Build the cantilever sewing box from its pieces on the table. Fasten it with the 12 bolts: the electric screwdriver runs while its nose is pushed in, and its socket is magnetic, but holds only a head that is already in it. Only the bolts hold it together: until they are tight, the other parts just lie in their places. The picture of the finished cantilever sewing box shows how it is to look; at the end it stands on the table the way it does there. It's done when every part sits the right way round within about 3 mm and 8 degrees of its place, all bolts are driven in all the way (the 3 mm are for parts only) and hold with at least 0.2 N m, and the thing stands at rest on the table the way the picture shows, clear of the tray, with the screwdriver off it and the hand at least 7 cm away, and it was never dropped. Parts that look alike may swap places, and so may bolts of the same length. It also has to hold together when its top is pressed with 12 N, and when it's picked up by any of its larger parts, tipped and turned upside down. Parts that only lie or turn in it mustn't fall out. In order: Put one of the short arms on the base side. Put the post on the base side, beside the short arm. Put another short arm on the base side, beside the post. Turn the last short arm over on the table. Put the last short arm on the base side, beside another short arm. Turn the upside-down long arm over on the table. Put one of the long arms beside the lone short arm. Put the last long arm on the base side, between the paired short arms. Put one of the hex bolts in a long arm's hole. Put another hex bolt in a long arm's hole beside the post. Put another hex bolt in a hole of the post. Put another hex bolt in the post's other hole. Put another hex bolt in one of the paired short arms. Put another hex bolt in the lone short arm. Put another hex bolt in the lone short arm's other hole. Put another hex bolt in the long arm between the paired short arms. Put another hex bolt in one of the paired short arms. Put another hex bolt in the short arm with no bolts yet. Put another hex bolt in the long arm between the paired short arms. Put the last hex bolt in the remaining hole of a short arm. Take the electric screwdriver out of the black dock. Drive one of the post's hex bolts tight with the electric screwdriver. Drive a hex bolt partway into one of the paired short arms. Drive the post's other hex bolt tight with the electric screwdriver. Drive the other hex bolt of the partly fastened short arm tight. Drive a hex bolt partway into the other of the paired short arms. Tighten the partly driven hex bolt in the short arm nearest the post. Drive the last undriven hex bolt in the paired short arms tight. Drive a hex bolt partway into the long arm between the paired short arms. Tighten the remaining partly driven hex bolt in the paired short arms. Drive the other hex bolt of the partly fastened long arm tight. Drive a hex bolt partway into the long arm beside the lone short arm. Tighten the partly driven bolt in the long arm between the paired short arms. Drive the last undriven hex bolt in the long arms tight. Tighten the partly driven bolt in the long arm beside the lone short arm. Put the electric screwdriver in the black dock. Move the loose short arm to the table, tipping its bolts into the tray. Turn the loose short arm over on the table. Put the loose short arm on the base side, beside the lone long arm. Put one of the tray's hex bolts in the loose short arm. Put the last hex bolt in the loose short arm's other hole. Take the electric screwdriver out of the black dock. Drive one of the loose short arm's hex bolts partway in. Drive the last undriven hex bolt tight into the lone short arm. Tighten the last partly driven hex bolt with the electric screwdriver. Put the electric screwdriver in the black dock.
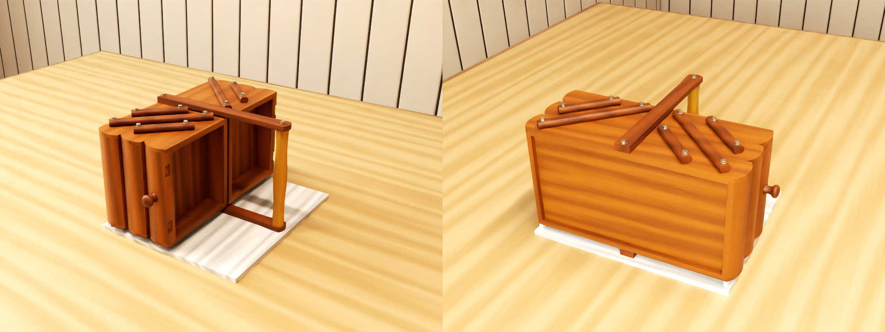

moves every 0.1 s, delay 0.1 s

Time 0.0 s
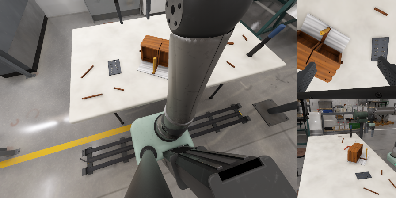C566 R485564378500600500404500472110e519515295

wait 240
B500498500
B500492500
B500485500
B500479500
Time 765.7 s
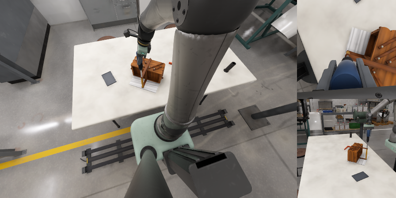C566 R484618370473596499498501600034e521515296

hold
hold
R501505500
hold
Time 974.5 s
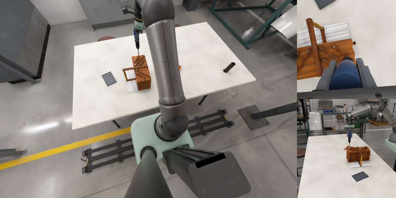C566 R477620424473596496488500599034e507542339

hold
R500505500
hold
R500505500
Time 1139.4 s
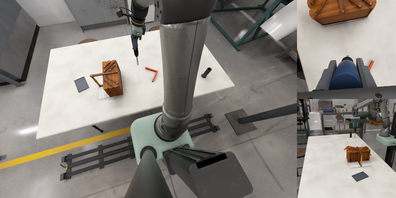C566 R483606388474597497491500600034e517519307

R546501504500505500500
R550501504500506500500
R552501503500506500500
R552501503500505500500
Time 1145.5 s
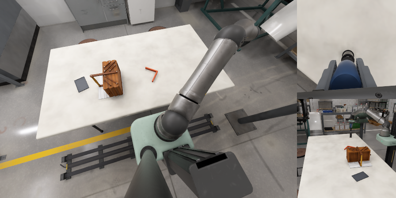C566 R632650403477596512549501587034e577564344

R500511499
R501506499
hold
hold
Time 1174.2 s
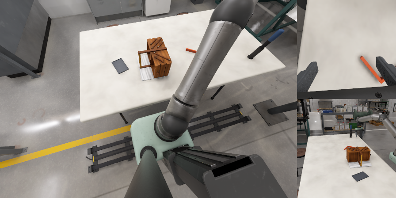C566 R602616396485598487436500577104e557539334

R475495495501470499500
R475494496501470500500
R475495496501469500500
R474495496501469499500
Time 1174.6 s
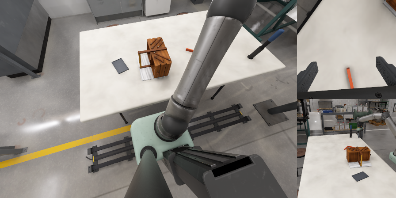C566 R591614394493598483408500539104e550533329

R473495496501470499500
R474496495501470500500
R474495495501469500500
R474495497501469500500
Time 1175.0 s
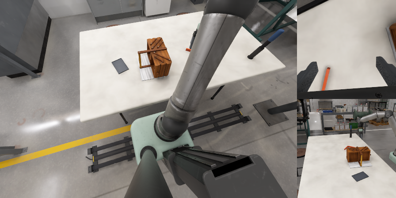C566 R579612392502599484400500493104e544527322

R474496497501470500500
R474496497501470501500
R473496497501469501500
R473497497501469501500
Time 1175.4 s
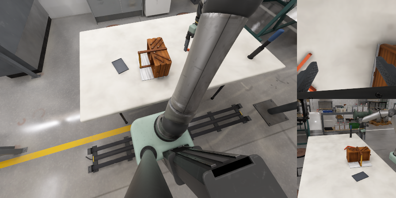C566 R568610391508599488415500448104e540523316

R473497497501470501500
R473497497501470501500
R473497497501469501500
R473497496501469501500
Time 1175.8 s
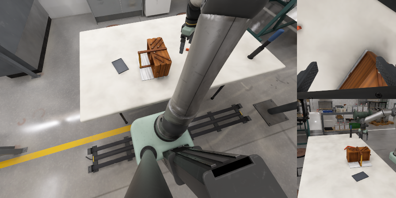C566 R556609389511599494448500415104e537520309

R472498496501470502500
R471498496500470502500
R472497497500469502500
R472498496500469502500
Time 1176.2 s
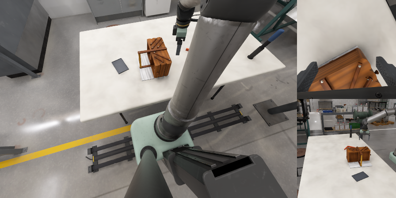C566 R543608387510600499493500400104e534517303

R472499496500470501500
R472500497500469501500
R473500497500470502500
R475501497499472502500
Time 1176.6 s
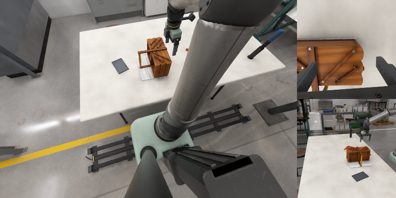C566 R531607386507600503539500408104e532516300

R477501498499474501500
R479502498499477501500
R483503497500481501500
R486505497500484501500
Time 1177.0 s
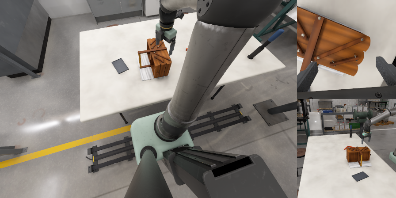C566 R522608385504600504569500427104e531516299

R489507498500489501500
R494509499500494500500
R498508499
R499504499500499500500
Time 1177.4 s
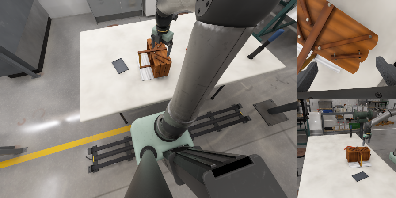C566 R519612384504600505576500436104e531516300

hold
hold
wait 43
R500503501500500500488
R500509501499501500500
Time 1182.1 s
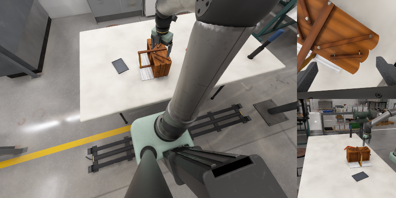C566 R519612384503600505577500436104e531516300

R500515501
R500519501
R501521500
R501520500
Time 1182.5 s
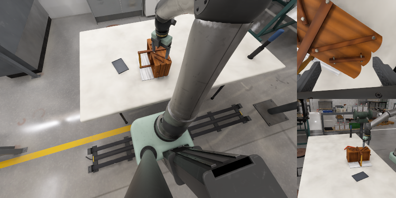C566 R519619384503600504576500435092e532518305

R500517500
R500513500
R500508500
hold
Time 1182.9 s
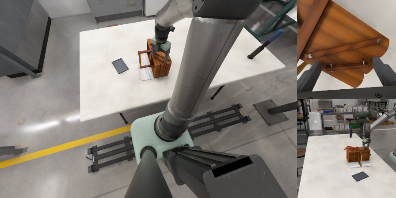C566 R519626384503600504576500435092e532519308

hold
R500500500
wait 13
R500501500
R500502500
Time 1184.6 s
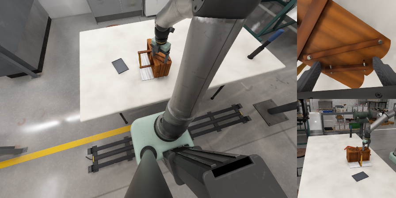C566 R519626384503600504576500435092e532519308

hold
hold
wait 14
R500500500500501500460
R500500500500501500460
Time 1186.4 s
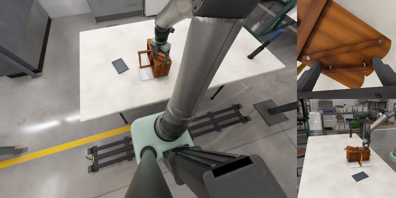C566 R519627384503600504576500435092e532519308

R500500500500500500460
R500500500500500500490
R500500500500500500490
R500500500500500500490
